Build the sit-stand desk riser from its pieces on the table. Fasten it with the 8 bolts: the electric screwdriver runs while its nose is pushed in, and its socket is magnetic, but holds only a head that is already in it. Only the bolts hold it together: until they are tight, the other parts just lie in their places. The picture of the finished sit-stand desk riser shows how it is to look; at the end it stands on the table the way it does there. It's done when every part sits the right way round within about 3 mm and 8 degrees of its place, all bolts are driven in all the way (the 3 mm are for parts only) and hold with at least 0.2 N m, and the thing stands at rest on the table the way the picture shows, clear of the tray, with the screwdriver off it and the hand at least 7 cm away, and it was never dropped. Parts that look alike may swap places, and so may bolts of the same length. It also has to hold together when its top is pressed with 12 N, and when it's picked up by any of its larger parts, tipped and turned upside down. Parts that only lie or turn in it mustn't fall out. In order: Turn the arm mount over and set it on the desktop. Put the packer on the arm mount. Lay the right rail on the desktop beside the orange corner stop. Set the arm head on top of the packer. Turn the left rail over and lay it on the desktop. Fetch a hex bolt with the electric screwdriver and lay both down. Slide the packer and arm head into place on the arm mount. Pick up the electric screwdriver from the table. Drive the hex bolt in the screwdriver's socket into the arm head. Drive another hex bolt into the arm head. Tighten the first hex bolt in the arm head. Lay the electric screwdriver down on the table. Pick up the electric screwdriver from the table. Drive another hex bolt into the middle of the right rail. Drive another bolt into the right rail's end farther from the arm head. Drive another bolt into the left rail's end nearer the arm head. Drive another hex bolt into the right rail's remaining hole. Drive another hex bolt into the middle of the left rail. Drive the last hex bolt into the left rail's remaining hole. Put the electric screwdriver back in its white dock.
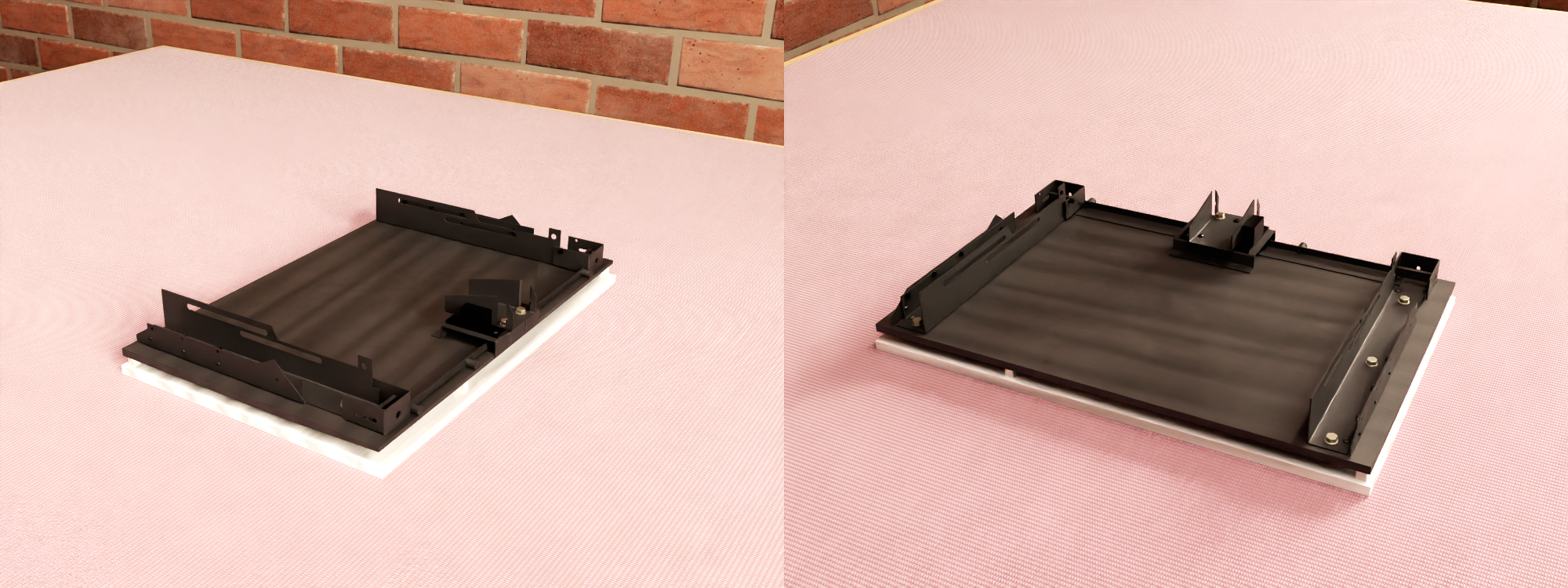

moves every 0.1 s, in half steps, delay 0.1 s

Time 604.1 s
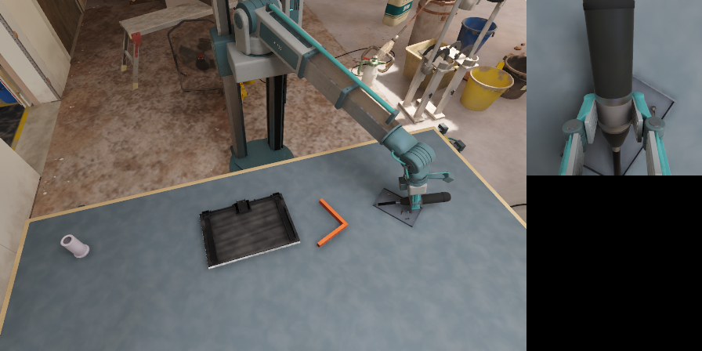C552 R631715388533594496493498400034e595656407

R491506477503524504500
R489508465503536508500
R488508457503544510500
R487510453501548510500
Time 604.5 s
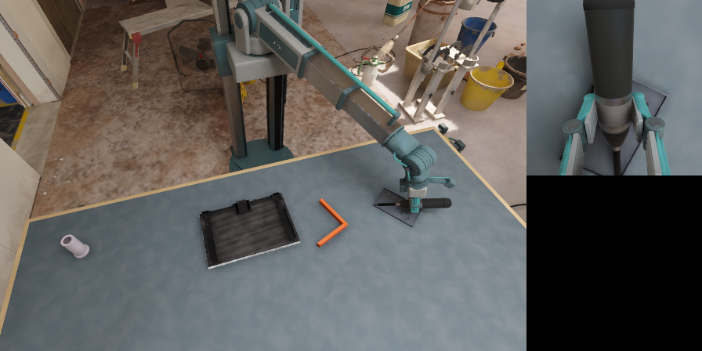C552 R630716383529595493481499402034e596656405

R487508463488544514500
R489506477468536519500
R493502491456524520500
R495498497456516518500
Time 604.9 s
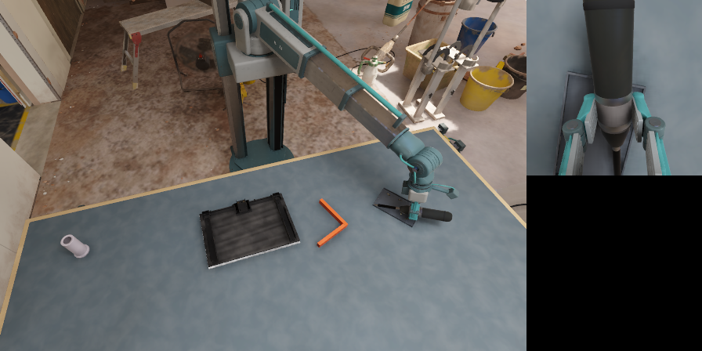C552 R629718377518596481460490409034e600657404

R496498499481506507500
R496498499513496492500
R496498499542488480500
R496498499557482474500
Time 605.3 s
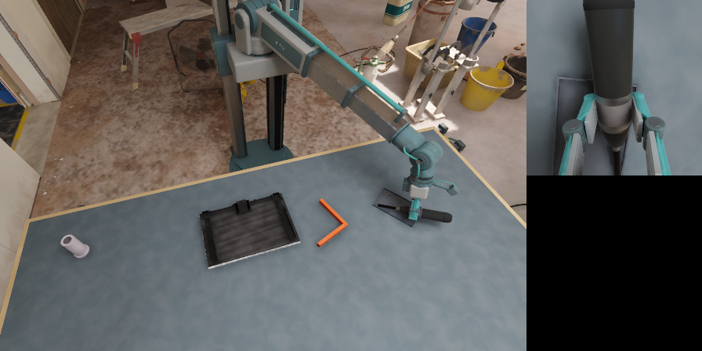C552 R629718376514595473457481412034e603658411

R496498499562480469500
R496498499564480469500
R496498499564480469500
R496498499566480468500
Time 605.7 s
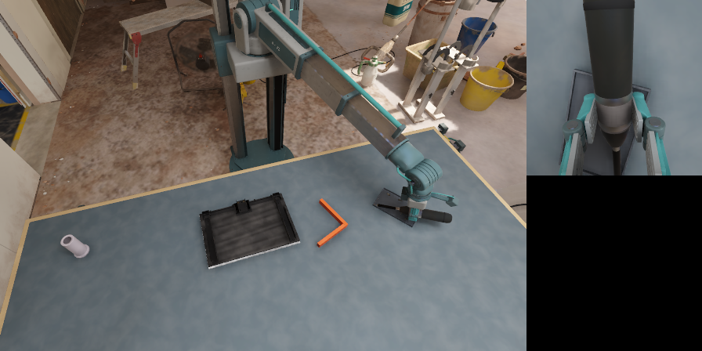C552 R629717377529595507466518408034e596658394

R496498499558482470500
R494498501545484475500
R498496500528490484500
R506492499
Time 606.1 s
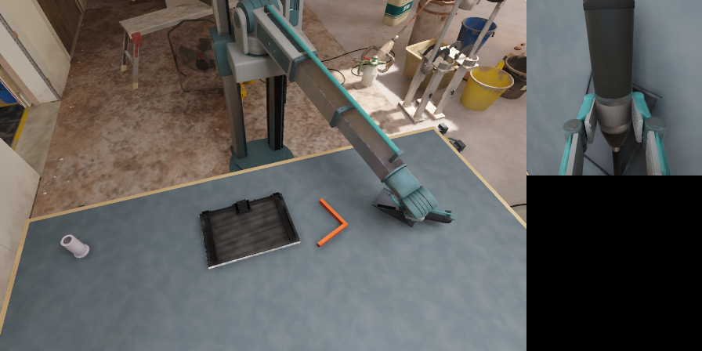C552 R629716377540584537479548415034e591664376

R512488496495500497500
R516482496474508504500
R518480496455514508500
R516478496443518512500
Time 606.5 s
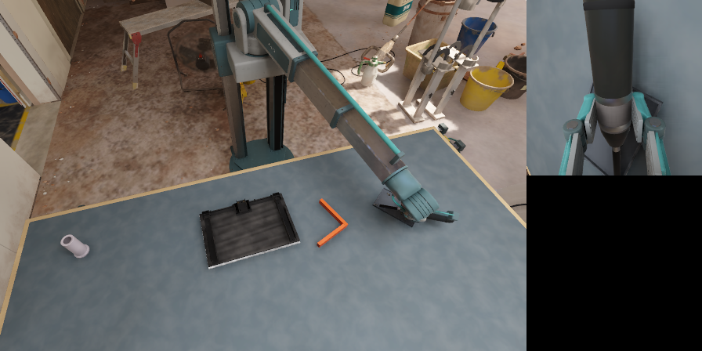C552 R631715376541584534478546414034e592664374

R514478496447516511500
R510482497457514508500
R506486497471508506500
hold
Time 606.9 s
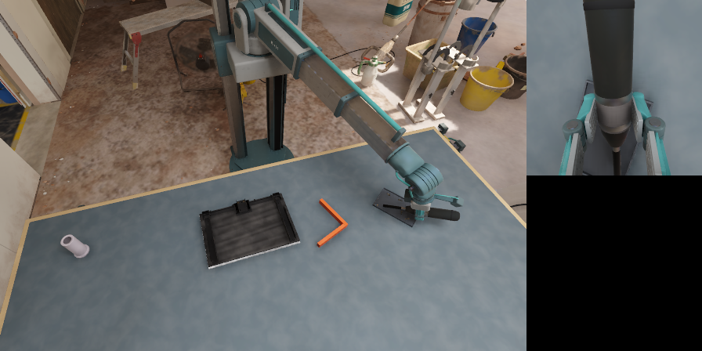C552 R633713375537592507469520407034e595656389

hold
R500496498498502498500
hold
hold
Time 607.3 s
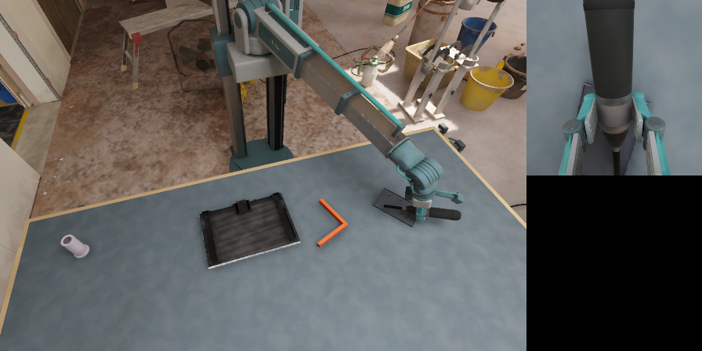C552 R633713375537593502467515407034e595655392

hold
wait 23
R500498500498500500500
R496498503494502503500
R492500503485504506500
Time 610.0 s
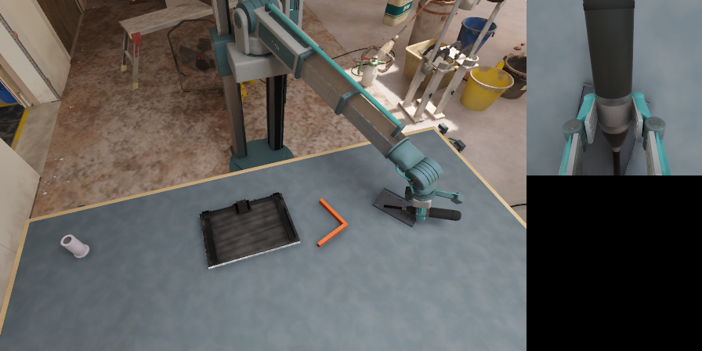C552 R633713375537593502467515407034e595655392

R487504508471510512500
R483506508458516518500
R481506511456516518500
R481504509460514516500
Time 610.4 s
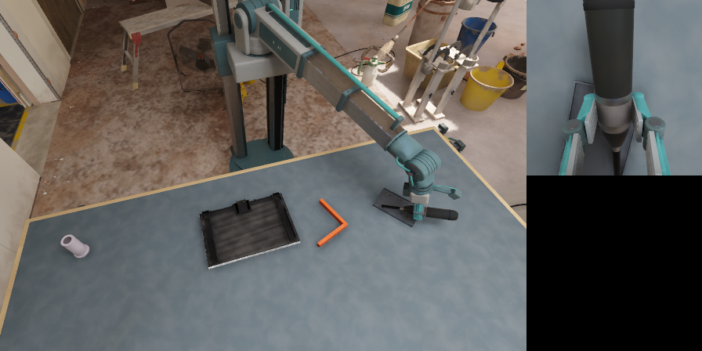C552 R631714376530594486461498408034e596655400

R483502508473510510500
R487504506485506508500
R494510503494502513500
R500516500497502519500
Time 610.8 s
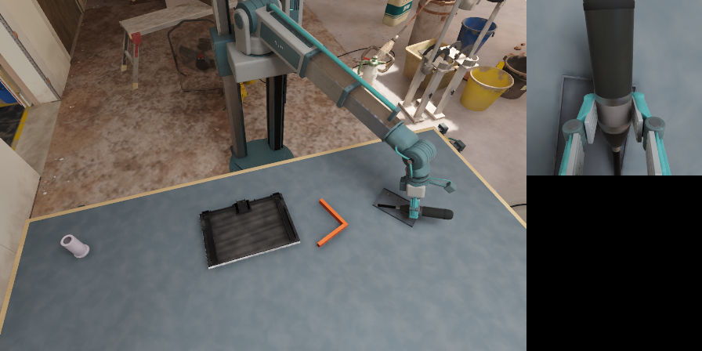C552 R629715377522593471456483412034e598656411

R500516500491504521500
R498510500488504516500
R496504499506498501500
R496502499531490488500
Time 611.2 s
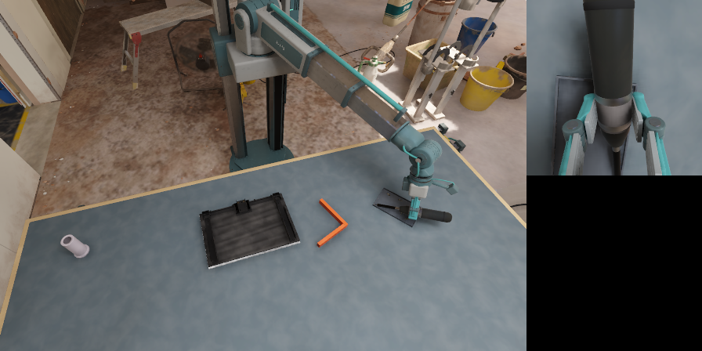C552 R629718377512594467456475413034e603658412

R495500497551484477500
R495500497561478471500
R496498499562478469500
R496498499564476467500
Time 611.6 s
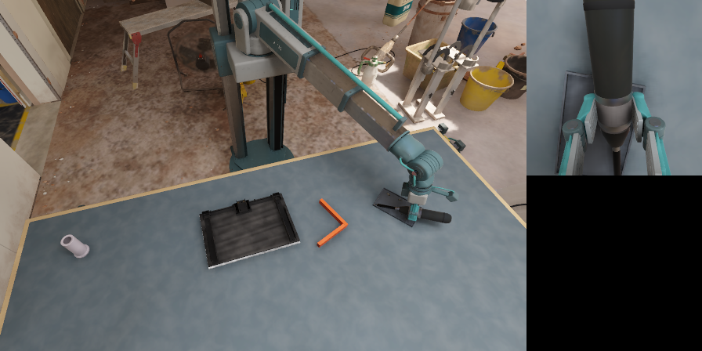C552 R629718377523597493461503408034e599657401

R498498498564476467500
R498498498564478467500
R496496499553482472500
R496496499537486479500
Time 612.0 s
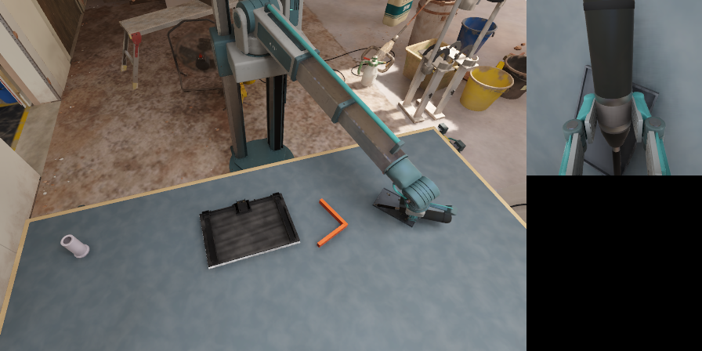C552 R629717377537588529474540412034e593661382

R504494497520490485500
R511492494505494493500
R515488494486502500500
R517484494466508505500
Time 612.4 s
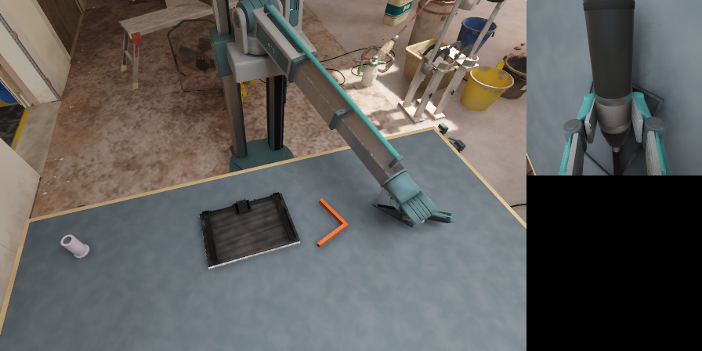C552 R629716376541582541481551416034e591665373

R516478496451514509500
R514476498443518510500
R512480498451516509500
R508484499463512507500
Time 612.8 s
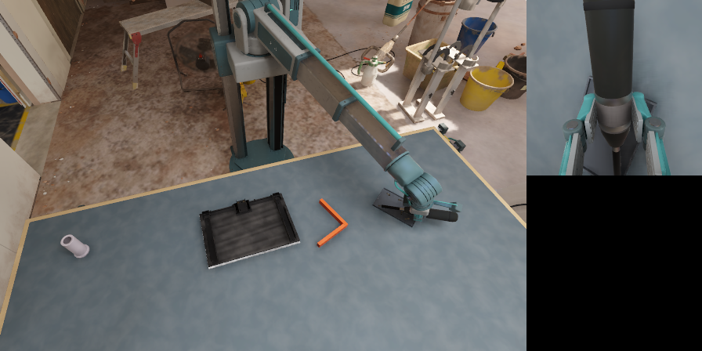C552 R632714376539591516473528408034e594659383

R506490499476508503500
R504492499488504502500
hold
R500496500
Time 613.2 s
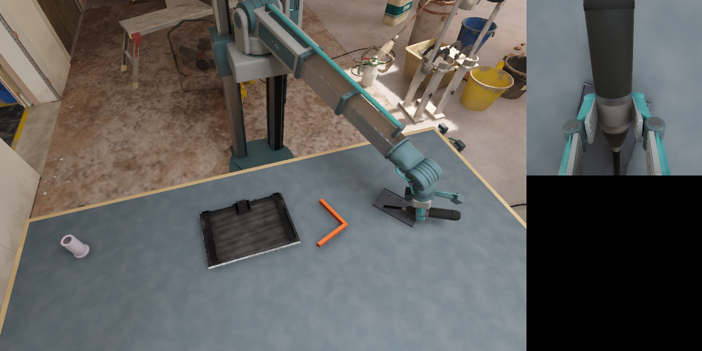C552 R633713375537593503468515407034e595656392

hold
hold
hold
hold
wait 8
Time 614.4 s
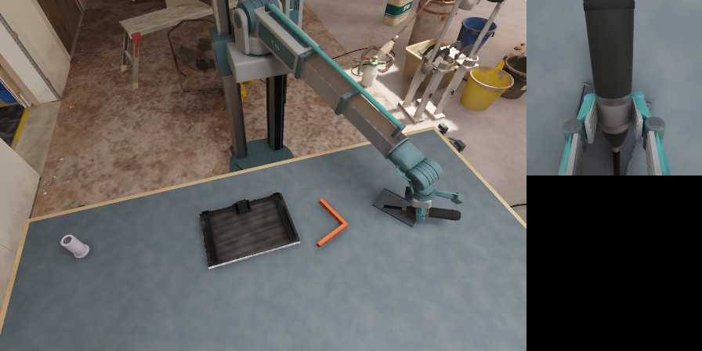C552 R633713375537593502468515407034e595655392

hold
hold
hold
hold
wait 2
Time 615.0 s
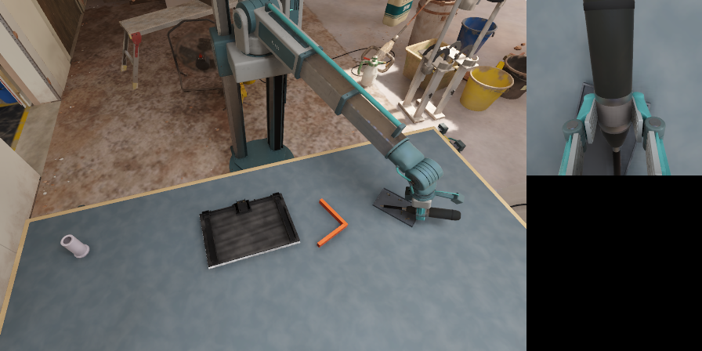C552 R633713375537593502468515407034e595655392

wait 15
R500496500
R504478497
R509454495
R503442494490488501500
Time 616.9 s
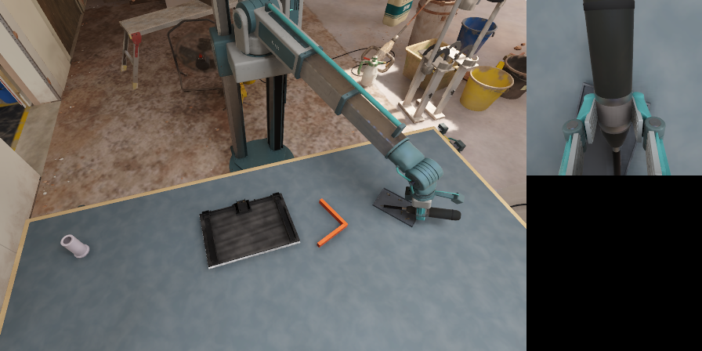C552 R633713375537593502468515407034e596655392

R489446493480474501500
R471460496468460502500
R456474500460450506500
R448480501457444508500
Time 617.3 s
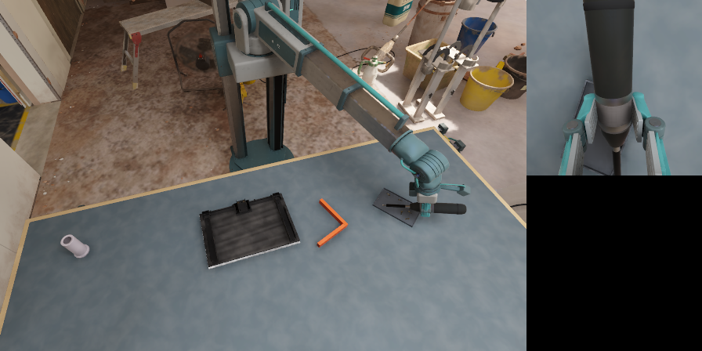C552 R632705375536593499478507403034e595648394

R444484504455440510500
R443484500455440512500
R441484498456440514500
R439484496458440518500
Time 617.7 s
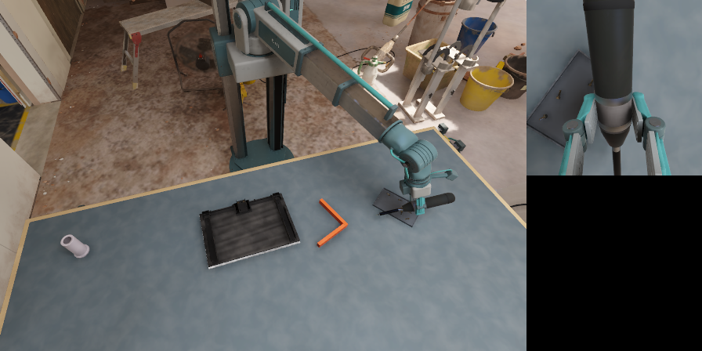C552 R623703376533593487510483402034e589646401

R439484498458440520500
R439484498459440522500
R441486500459442524500
R441488500459442526500
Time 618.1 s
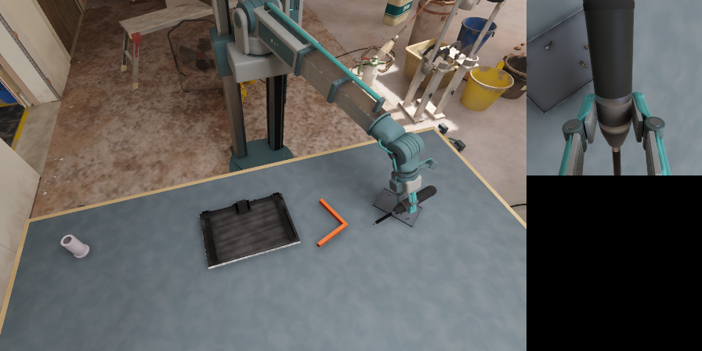C552 R613702376530592476543465417034e582644407

R444488502459442528500
R441486500460442530500
R441484500462442532500
R441484498462444534500
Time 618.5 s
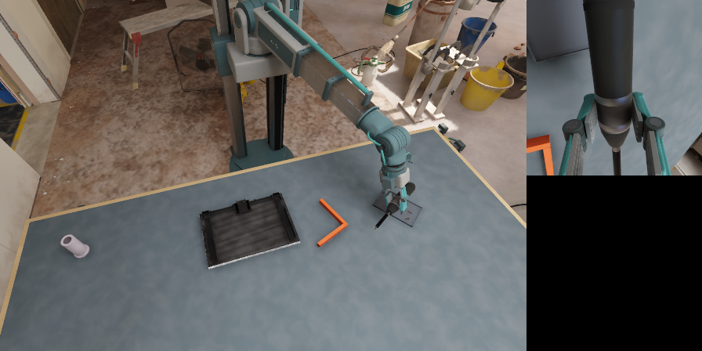C552 R603701376526590464571457444034e575644414

R443484496463446536500
R443482496465446539500
R443480498465446541500
R443480500466448543500
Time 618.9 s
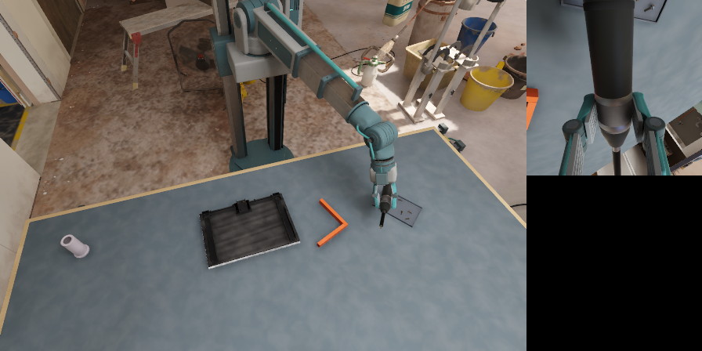C552 R592699374521586453591465477034e569644420

R442482504466448543500
R444482504468450545500
R444482502469450549500
R443484500469452551500
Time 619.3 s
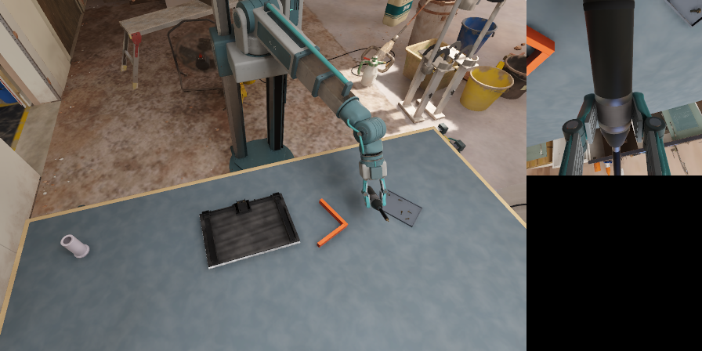C552 R582697374517581443599487510034e562644426

R443486500471454553500
R443488500471454553500
R444488502471456555500
R444488504474458556500
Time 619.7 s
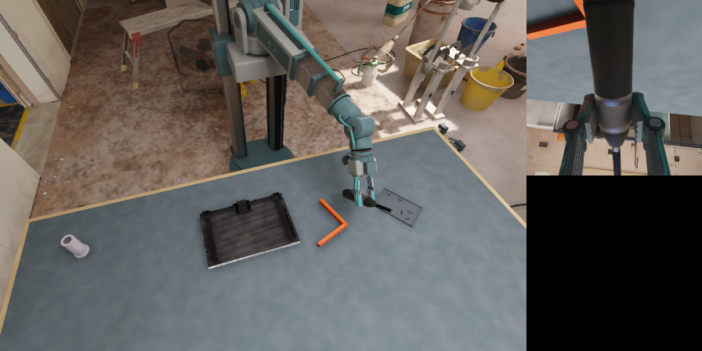C552 R572694372511574434592517535034e557646431

R444486504474460558500
R444482504474460560500
R442482502476462562500
R443482500476464562500
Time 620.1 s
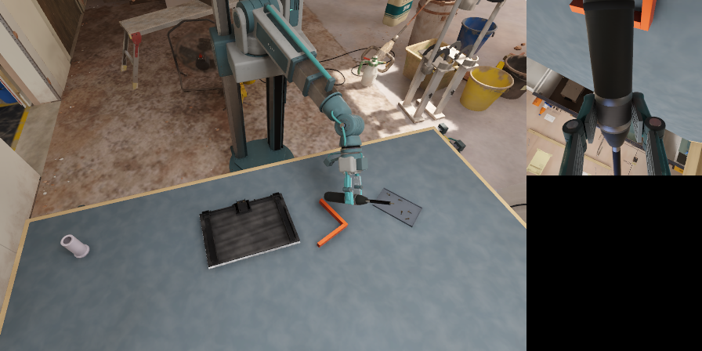C552 R563692372505566425572550549034e551648437

R443484498477466564500
R443484496479466566500
R443484498479468568500
R443484498481470567500
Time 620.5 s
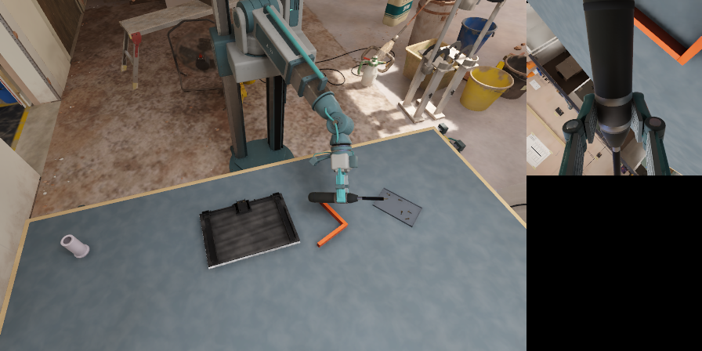C552 R554688370499557418539576552034e546650440

R443482500481472567500
R443482498481474569500
R443482498481476569500
R443484500484478571500
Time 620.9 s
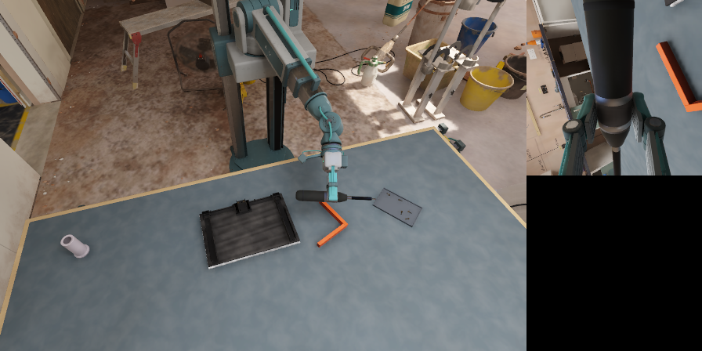C552 R546684370494547412500588547034e541652443

R444486502484480573500
R444486502486482573500
R444484502486484573500
R446484502488486574500
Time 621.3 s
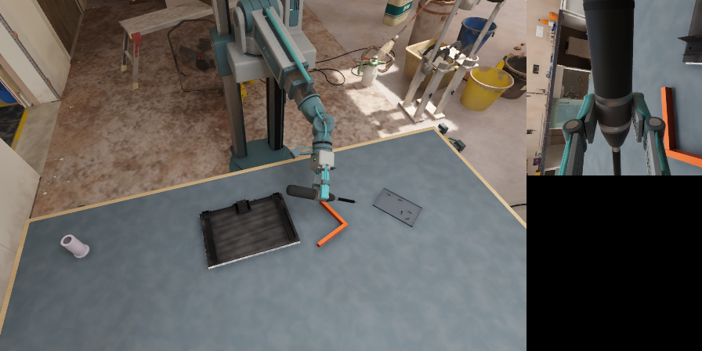C552 R538681369489536407461584537034e536655446

R444484502488488574500
R442482502488490574500
R440484502488492574500
R440484504491494576500
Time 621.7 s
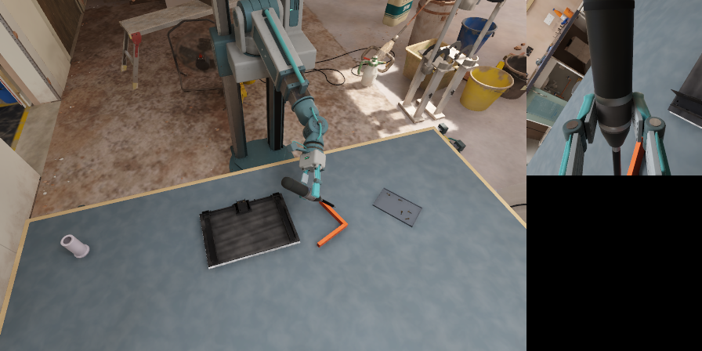C552 R529677370483522404425560527034e529659448

R442484502492496576500
R442484502492498576500
R443486500494500576500
R449498499495502565500
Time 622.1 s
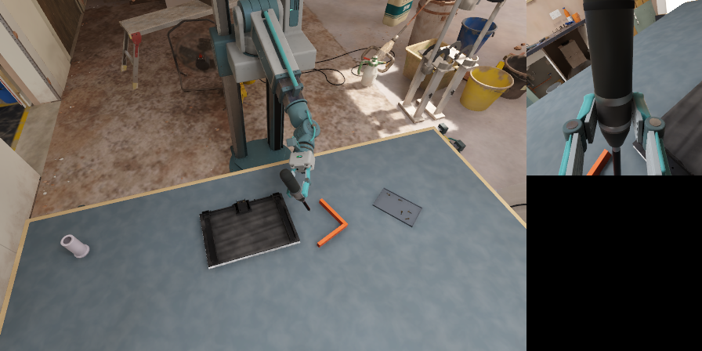C552 R521675370479510403406525523034e524663449

R462516499495502551500
R476530499497502533500
R486536498
R494530499
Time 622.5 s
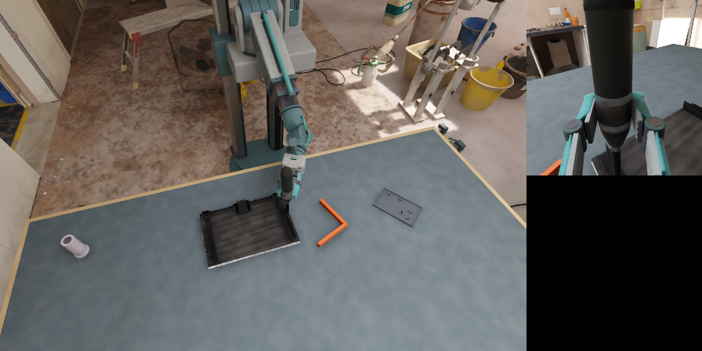C552 R516677370476502403403501524034e521668449

hold
hold
hold
hold
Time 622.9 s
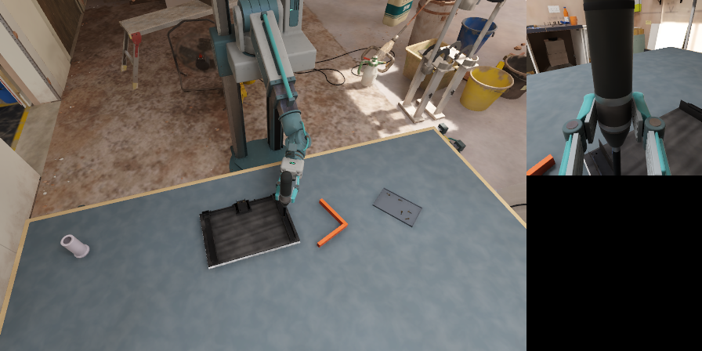C552 R516681370476501403403498524034e521671448

hold
R500500500500500502500
hold
hold
hold
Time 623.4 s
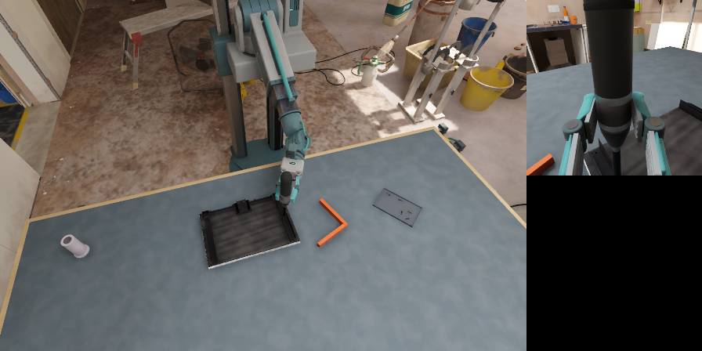C552 R516681370476501403403497524034e521671448

hold
hold
hold
hold
hold
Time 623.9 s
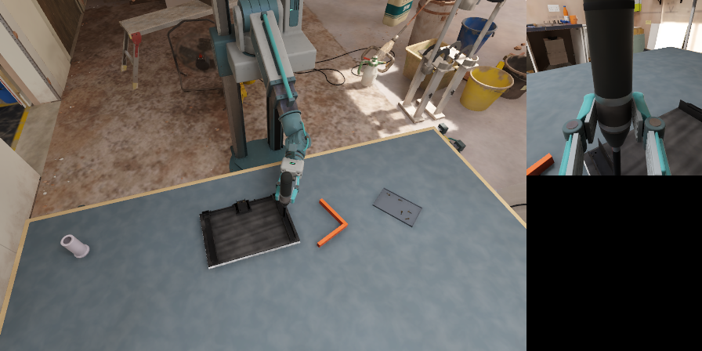C552 R516681370476501403403497524034e521671448

hold
hold
hold
hold
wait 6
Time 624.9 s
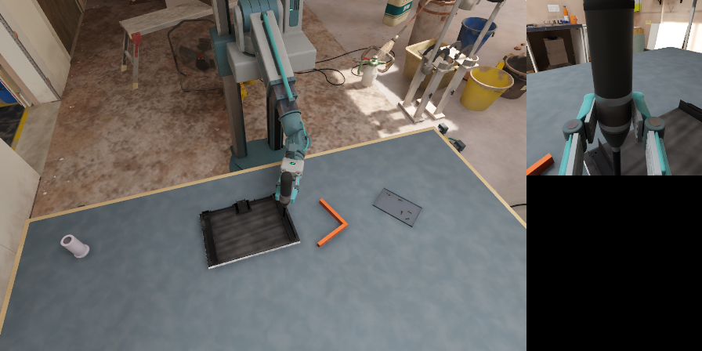C552 R516681370476501403403497524034e521671448

hold
hold
hold
hold
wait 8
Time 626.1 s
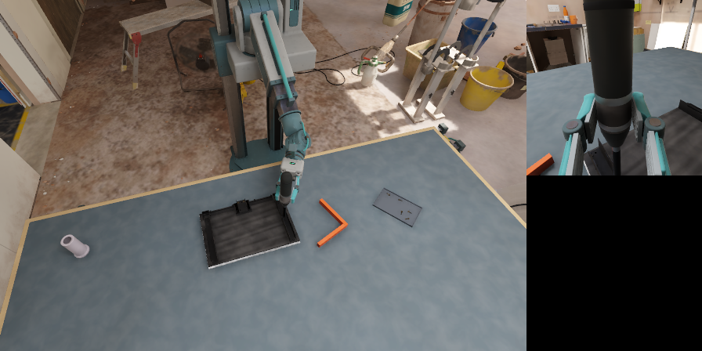C552 R516681370476501403403497524034e521671448

hold
hold
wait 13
R502502502
R502508502
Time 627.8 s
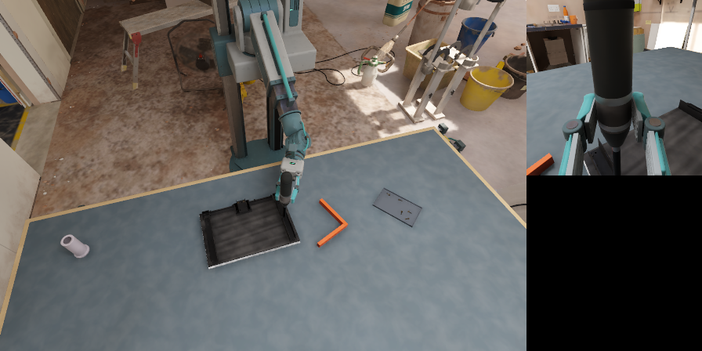C552 R516681370476501403403497524034e521671448

R504518501
R504524501
R504526501
R502522500
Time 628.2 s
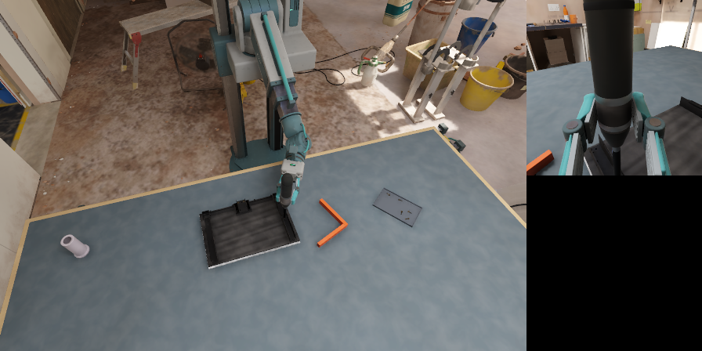C552 R516684370476501403403497524034e521673448

R502514500
R500508500
hold
hold
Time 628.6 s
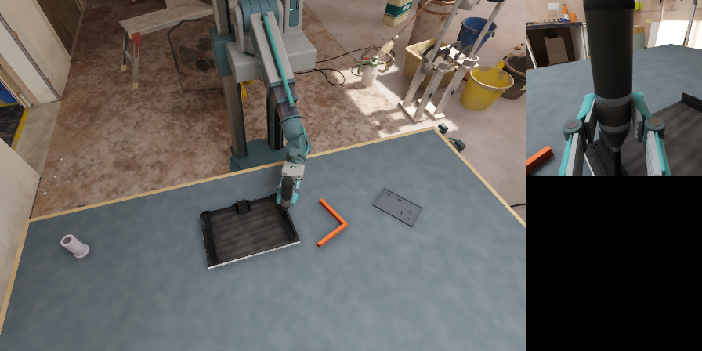C552 R517687370476501403403497524034e522676448

R502498500
R502500500
R504500499
R502500502
hold
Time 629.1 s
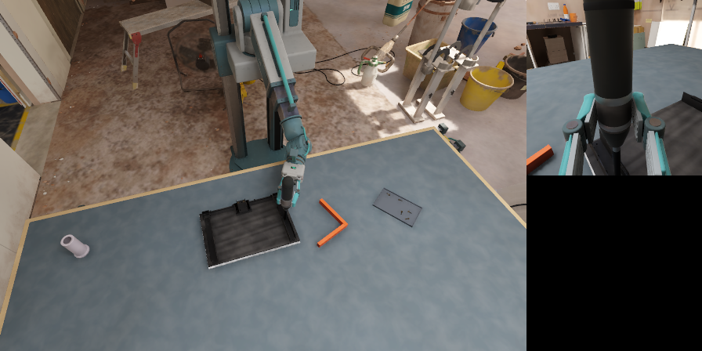C552 R517687370476501403403497524034e522676448

R498498502
R498500500
R500500498
R502500498
R504500499
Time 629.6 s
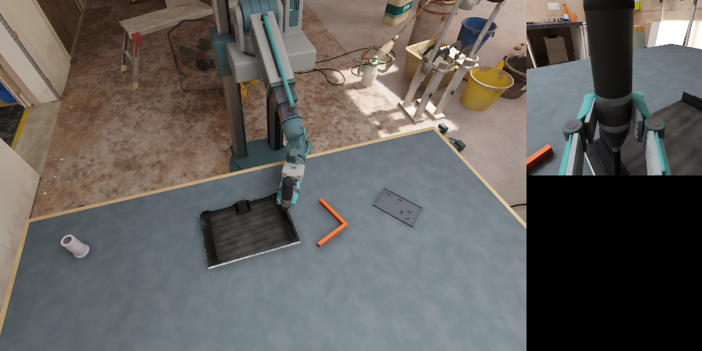C552 R517687370476501403403497524034e522677448

R502500500
R500500500
R498500500
R498500500
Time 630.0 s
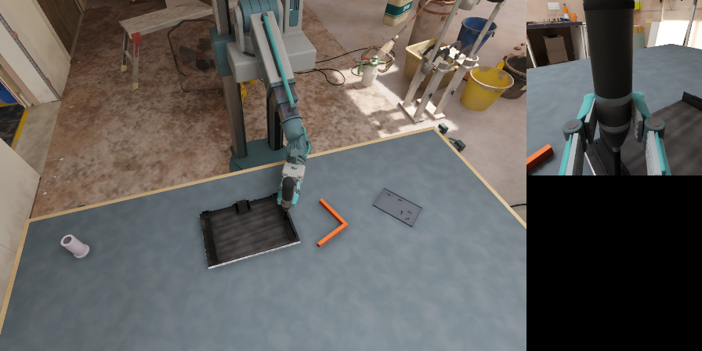C552 R517688370476501403403497524034e522677447

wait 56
R500500500
R500502500
R500506500
R500508502
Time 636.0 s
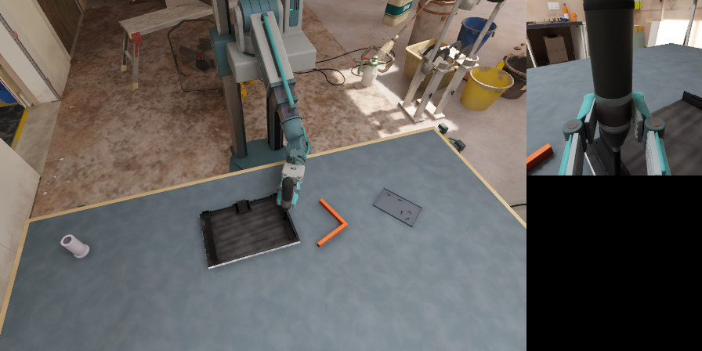C552 R517688370476501403403497524034e522677447

R500510500
R500508500
R500508500
hold
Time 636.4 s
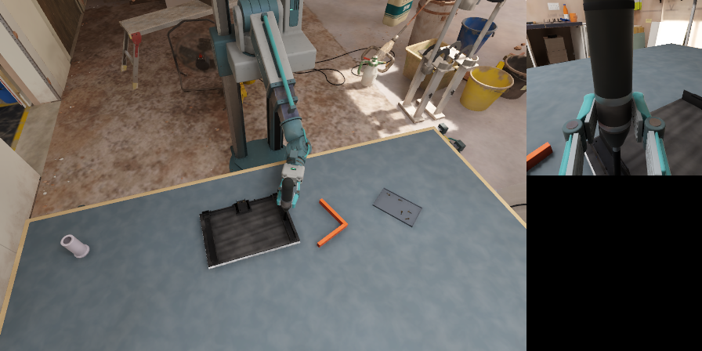C552 R517689370476501403403497524034e522678447

hold
R502506500
hold
hold
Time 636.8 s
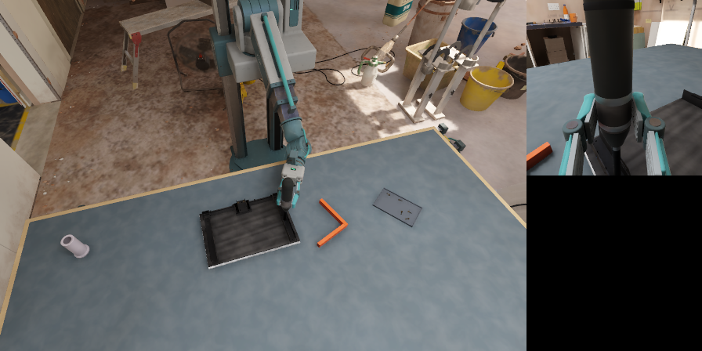C552 R517689370476501403403497524034e522679447

R500506498
hold
R500506498
R500506500
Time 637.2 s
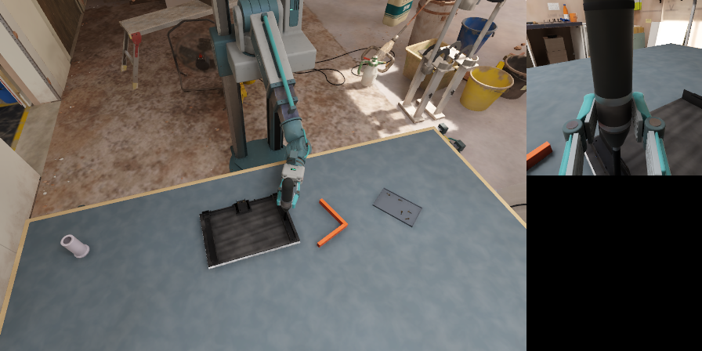C552 R517689370476501403403497524034e522679447

hold
R500508500
hold
hold
